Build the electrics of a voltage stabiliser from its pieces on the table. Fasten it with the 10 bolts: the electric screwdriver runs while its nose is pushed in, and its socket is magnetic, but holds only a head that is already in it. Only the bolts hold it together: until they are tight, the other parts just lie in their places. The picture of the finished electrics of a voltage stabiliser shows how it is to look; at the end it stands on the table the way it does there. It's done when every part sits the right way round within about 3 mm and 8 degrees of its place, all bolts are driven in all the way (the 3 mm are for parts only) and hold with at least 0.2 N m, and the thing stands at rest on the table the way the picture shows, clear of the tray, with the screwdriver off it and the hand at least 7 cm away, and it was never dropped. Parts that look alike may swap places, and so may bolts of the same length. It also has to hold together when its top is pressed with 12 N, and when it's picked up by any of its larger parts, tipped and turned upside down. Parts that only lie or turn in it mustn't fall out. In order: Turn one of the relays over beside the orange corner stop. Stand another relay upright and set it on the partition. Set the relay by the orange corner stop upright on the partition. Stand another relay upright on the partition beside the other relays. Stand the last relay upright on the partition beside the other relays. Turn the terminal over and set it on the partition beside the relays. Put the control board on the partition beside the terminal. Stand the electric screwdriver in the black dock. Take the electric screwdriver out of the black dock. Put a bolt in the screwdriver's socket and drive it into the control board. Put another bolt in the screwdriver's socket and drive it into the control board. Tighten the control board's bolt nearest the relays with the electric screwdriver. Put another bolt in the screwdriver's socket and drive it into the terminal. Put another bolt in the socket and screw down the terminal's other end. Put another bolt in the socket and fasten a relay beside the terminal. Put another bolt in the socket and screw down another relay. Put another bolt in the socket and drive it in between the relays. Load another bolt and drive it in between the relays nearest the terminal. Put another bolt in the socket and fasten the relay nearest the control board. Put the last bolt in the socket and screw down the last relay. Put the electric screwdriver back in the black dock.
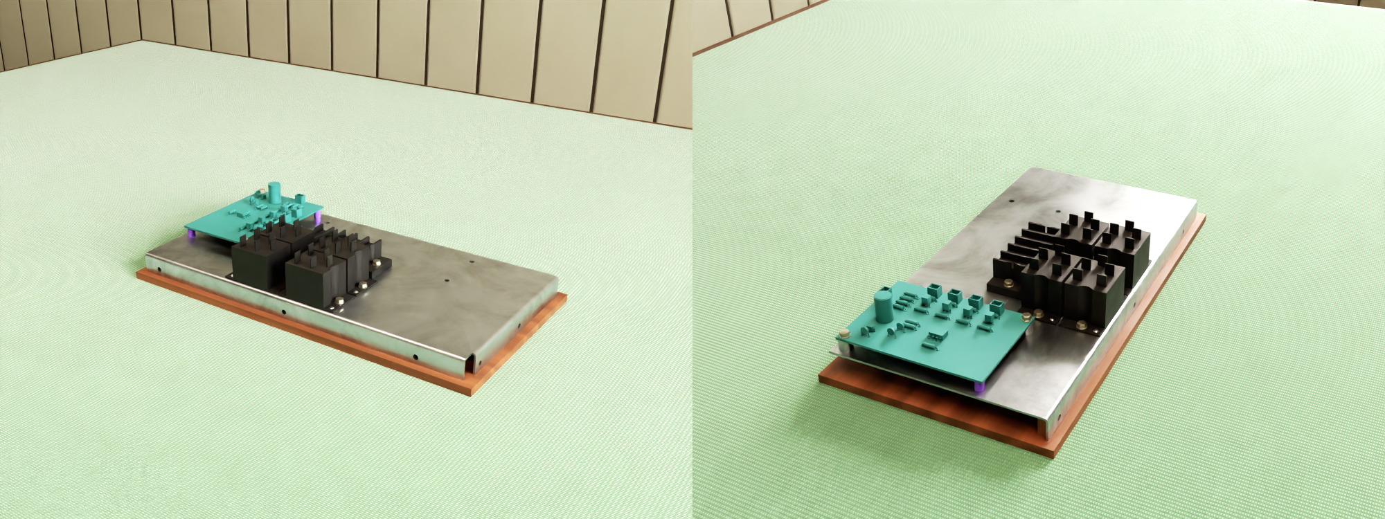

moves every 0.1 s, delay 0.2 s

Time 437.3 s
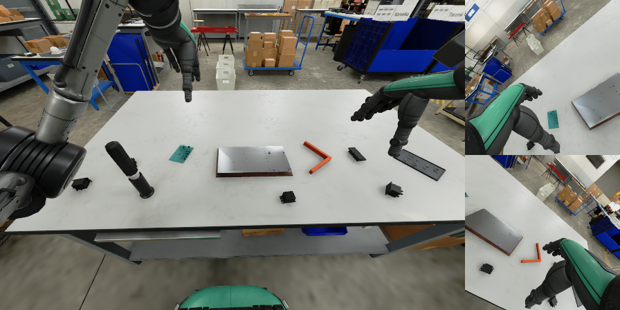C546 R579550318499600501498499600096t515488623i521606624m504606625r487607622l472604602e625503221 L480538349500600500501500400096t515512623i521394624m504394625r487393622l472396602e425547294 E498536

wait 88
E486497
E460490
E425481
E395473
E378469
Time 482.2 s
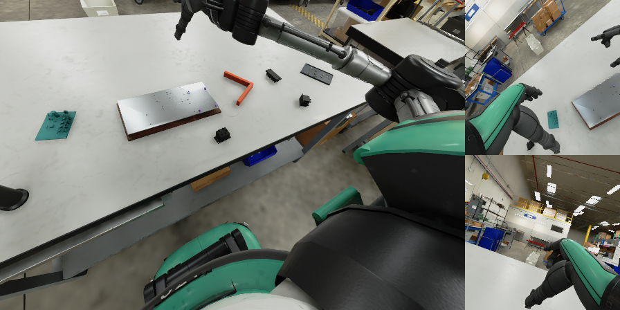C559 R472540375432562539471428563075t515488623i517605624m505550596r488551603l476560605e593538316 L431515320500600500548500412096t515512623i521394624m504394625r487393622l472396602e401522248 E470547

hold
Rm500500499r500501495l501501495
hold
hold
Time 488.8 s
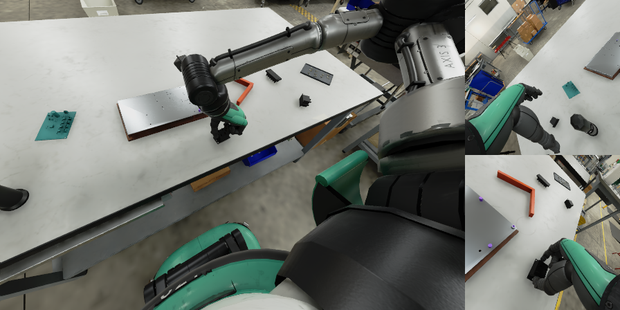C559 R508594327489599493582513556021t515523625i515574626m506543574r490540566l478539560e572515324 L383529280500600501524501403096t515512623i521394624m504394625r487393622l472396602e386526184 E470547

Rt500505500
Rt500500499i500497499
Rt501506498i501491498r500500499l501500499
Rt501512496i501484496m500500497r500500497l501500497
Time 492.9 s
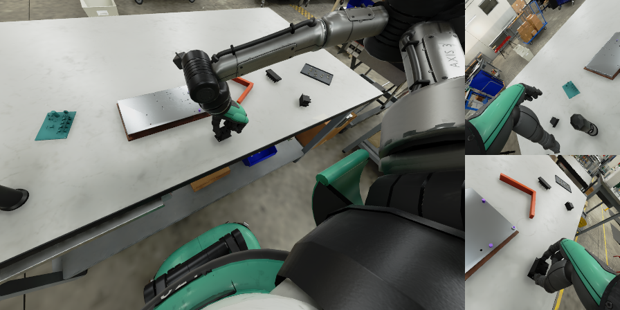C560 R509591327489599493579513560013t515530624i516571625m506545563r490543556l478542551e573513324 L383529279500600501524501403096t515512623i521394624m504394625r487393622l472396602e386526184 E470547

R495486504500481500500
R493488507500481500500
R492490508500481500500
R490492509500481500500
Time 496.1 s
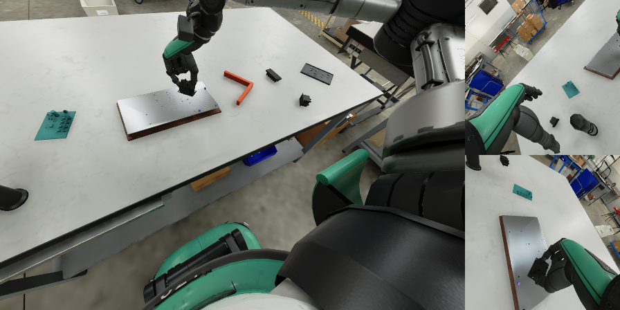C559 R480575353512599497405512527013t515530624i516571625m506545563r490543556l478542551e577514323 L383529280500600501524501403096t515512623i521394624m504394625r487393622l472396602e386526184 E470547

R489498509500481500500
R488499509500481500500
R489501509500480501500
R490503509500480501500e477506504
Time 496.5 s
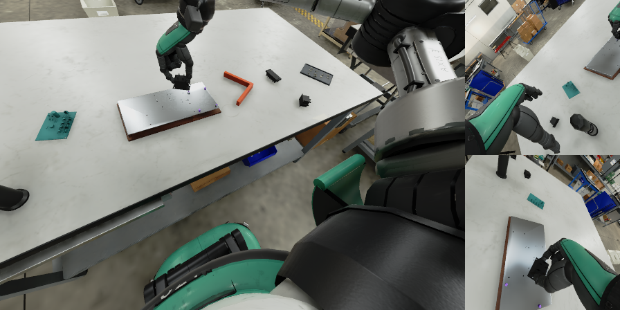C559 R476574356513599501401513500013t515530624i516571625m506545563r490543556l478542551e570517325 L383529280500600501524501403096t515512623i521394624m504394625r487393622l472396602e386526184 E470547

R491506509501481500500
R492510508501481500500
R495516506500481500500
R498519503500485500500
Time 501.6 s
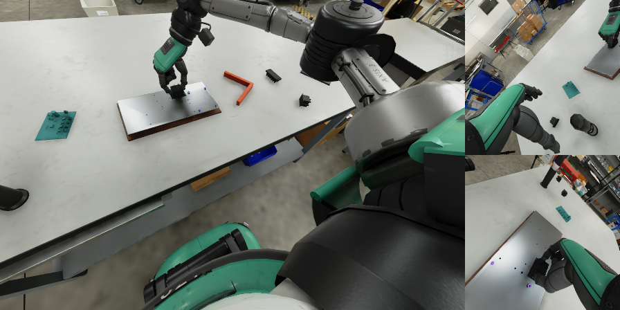C559 R471588362509599506414511450013t515530624i516571625m506545563r490543556l478542551e553528328 L383529280500600501524501403096t515512623i521394624m504394625r487393622l472396602e386526184 E470547

R500502500
hold
R500501500
R500502500
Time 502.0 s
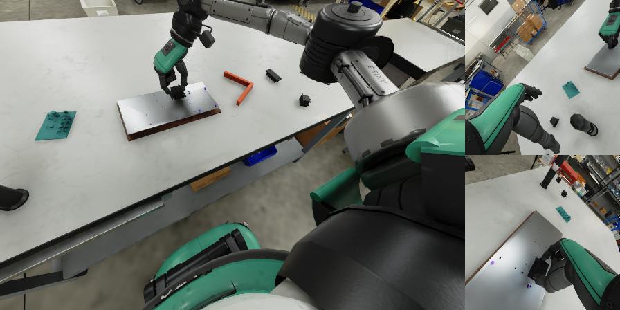C559 R470589362509599506414510450013t515530624i516571625m506545563r490543556l478542551e553529328 L383529280500600501524501403096t515512623i521394624m504394625r487393622l472396602e386526184 E470547

hold
hold
R500500499t502515495
hold
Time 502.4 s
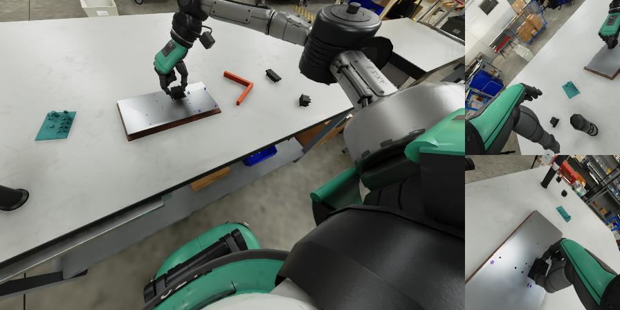C559 R470589363509599506414510450013t515530624i516570625m506545563r490543556l478542551e553529328 L383529280500600501524501403096t515512623i521394624m504394625r487393622l472396602e386526184 E470547

Rt502516495
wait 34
Rt501508498i500492498
Rt499500500i500499500
Rt500499500i500501500
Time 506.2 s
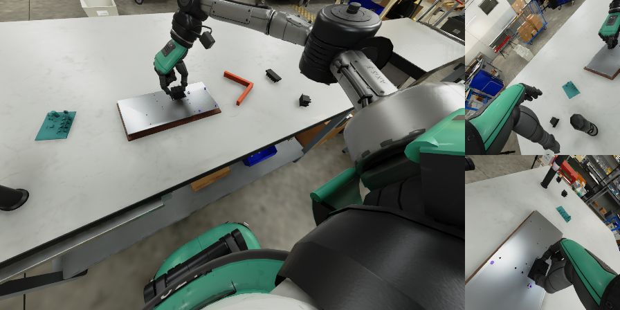C559 R470589362509599506414510450013t515529624i516570625m506545563r490543556l478542551e553529328 L383529280500600501524501403096t515512623i521394624m504394625r487393622l472396602e386526184 E470547

Rt501499500i501502500
Rt501499500
Ri500501500
Rt500499500
hold
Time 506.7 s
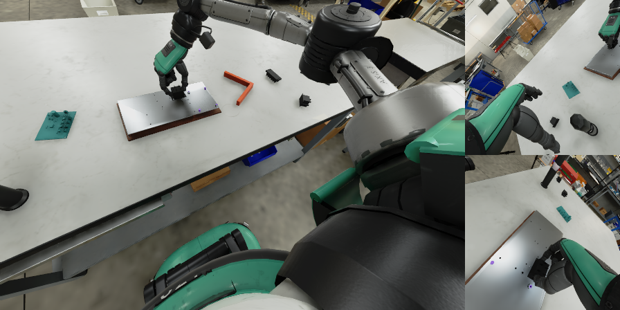C559 R470589362509599506414511450017t515527624i516572625m506545563r490543556l478542551e553529328 L383529280500600501524501403096t515512623i521394624m504394625r487393622l472396602e386526184 E470547

Ri500498500
hold
hold
Rm500500501r500500501
hold
hold
Ri500499500
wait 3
Ri500499500
hold
hold
Ri500498500
hold
hold
Ri500499499
hold
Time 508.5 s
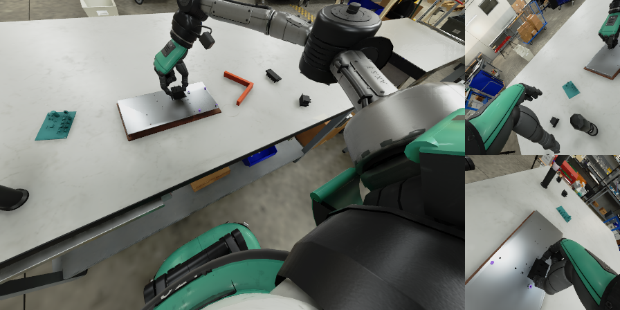C559 R470589362509599506414510450017t515526624i515571626m506545564r490543556l478542551e553529328 L383529280500600501524501403096t515512623i521394624m504394625r487393622l472396602e386526184 E470547

hold
hold
hold
Ri501499500
hold
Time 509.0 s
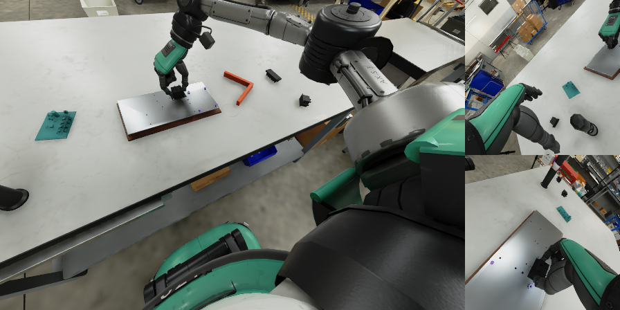C559 R470589362509599506414510450017t515526624i515571625m506545564r490543556l478542551e553529328 L383529280500600501524501403096t515512623i521394624m504394625r487393622l472396602e386526184 E470547

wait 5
Ri499499501
hold
hold
Ri500498500
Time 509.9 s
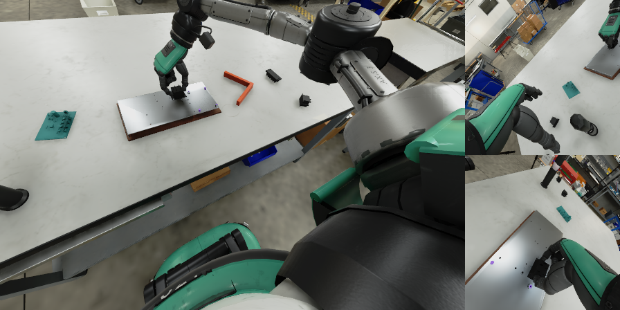C559 R470589362509599506414510450017t515526624i516571625m506545564r490543556l478542551e553529328 L383529280500600501524501403096t515512623i521394624m504394625r487393622l472396602e386526184 E470547

Ri500498499
hold
hold
hold
Ri501499500
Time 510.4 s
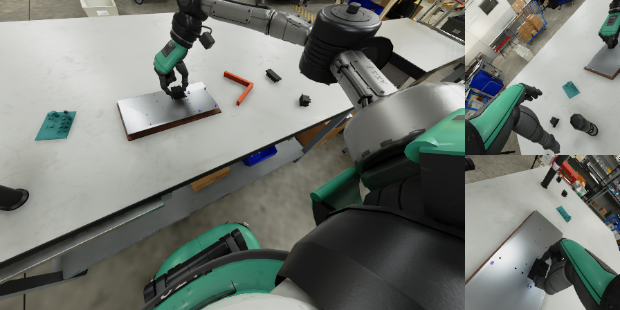C559 R470589362509599506414510450017t515526624i515570625m506545564r490543556l478542551e553529328 L383529280500600501524501403096t515512623i521394624m504394625r487393622l472396602e386526184 E470547

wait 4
Ri500499499
hold
Rt501500499
hold
Ri500499500
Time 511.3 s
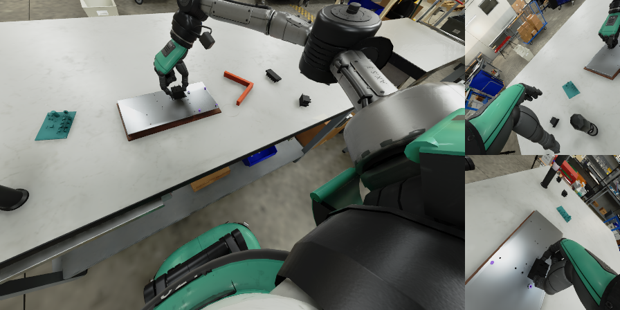C559 R470589362509599506414510450017t515525624i516570625m506545564r490543556l478542551e553529328 L383529280500600501524501403096t515512623i521394624m504394625r487393622l472396602e386526184 E470547

hold
hold
hold
Rt500501501
Ri500499501
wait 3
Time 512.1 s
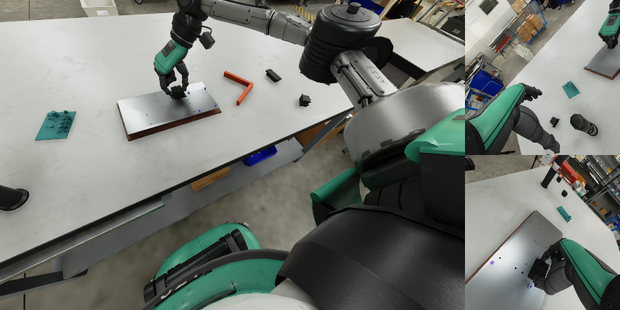C559 R470589362509599506414510450018t515525624i516571625m506545564r490543556l478542551e553529328 L383529280500600501524501403096t515512623i521394624m504394625r487393622l472396602e386526184 E470547

hold
hold
Ri500498499
hold
hold
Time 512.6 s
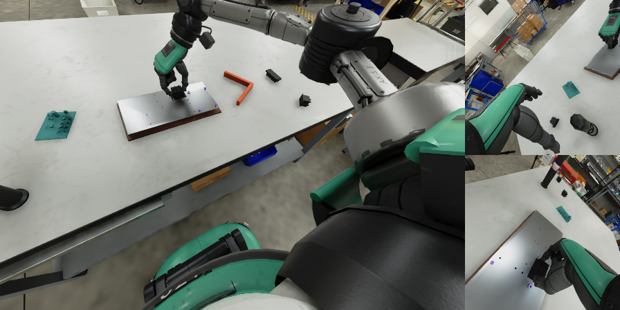C559 R470589362509599506414510450017t515526624i516571626m506545564r490543556l478542551e553529328 L383529280500600501524501403096t515512623i521394624m504394625r487393622l472396602e386526184 E470547

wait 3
Rt500500499
Rt499500499
hold
hold
Ri500499500
Rt500501500
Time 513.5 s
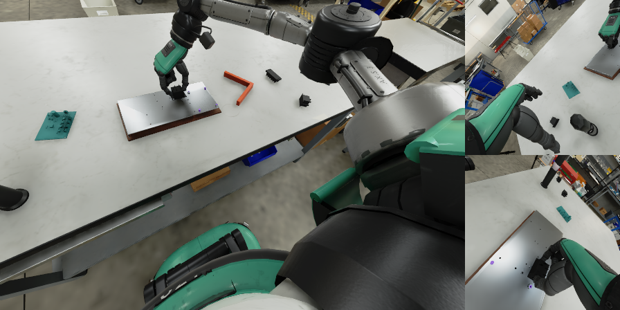C559 R470589362509599506414510450018t515525624i515570625m506545564r490543556l478542551e553529328 L383529280500600501524501403096t515512623i521394624m504394625r487393622l472396602e386526184 E470547

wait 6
Rt501500501
hold
hold
hold
hold
Rt500500499
hold
hold
hold
hold
Rt500501500
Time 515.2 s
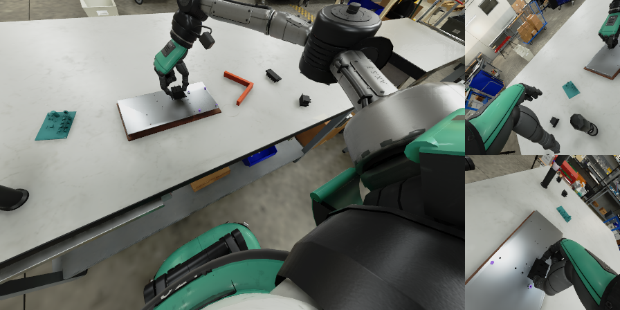C559 R470589362509599506414510450018t515525624i515571625m506545564r490543556l478542551e553529328 L383529280500600501524501403096t515512623i521394624m504394625r487393622l472396602e386526184 E470547

Ri501499499
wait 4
Ri500499500
hold
Ri499498501
hold
hold
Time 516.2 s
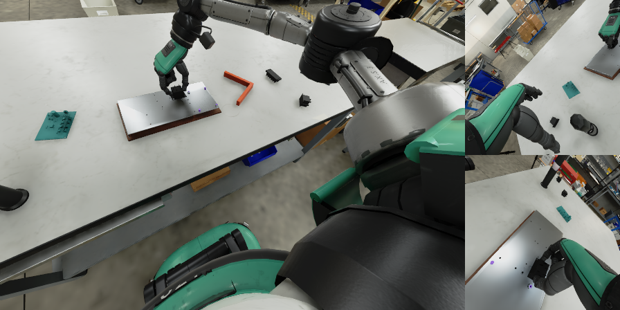C559 R470589362509599506414510450018t515525624i516571625m506545564r490543556l478542551e553529328 L383529280500600501524501403096t515512623i521394624m504394625r487393622l472396602e386526184 E470547

hold
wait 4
Ri501499499
hold
Rt500501501
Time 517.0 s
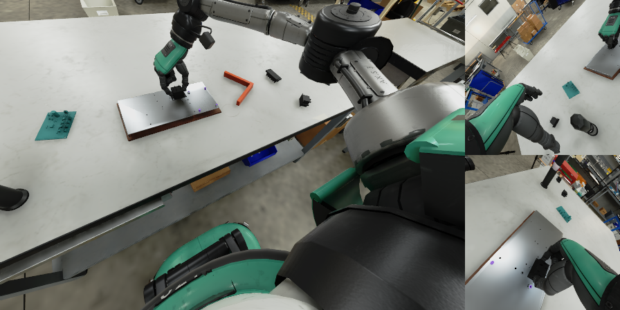C559 R470589362509599506414510450018t515525624i515570626m506545564r490543556l478542551e553529328 L383529280500600501524501403096t515512623i521394624m504394625r487393622l472396602e386526184 E470547

hold
hold
hold
Rt500500499i500498500
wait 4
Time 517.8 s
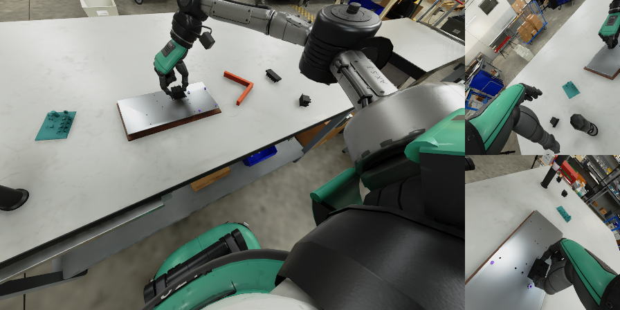C559 R470589362509599506414510450018t515525624i516570625m506545564r490543556l478542551e553529328 L383529280500600501524501403096t515512623i521394624m504394625r487393622l472396602e386526184 E470547

hold
Rt500501500
hold
Ri499499500
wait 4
Ri501498500
